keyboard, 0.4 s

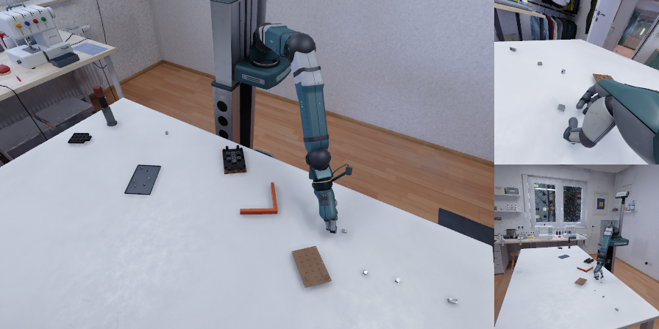R 312 767 478, 42 90 -11, -27 1 -96, 12, tips 17 28 106, 17 66 108, 7 44 74. Base. Camera 780, 1 71 70, 100 -2 0

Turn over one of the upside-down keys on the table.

> d20 s8 q1
